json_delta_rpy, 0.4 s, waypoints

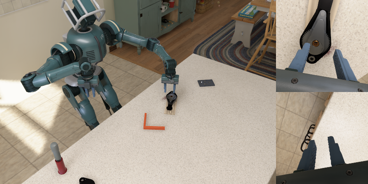R 349 -281 256, 0 1 -100, 79 61 0, 24. L 583 194 99, 1 -1 -100, -88 -47 0, 48. Base. Camera 1358 -1031 1199, -52 60 -61, 77 63 -4

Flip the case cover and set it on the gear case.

{"right": {"position": {"x": -0.1, "y": -0.3, "z": 0.0}}, "left": {"position": {"x": 0.0, "y": -0.4, "z": 0.0}}, "base": {"forward": -7.4, "left": -39.3, "turn_left": 1.8}}
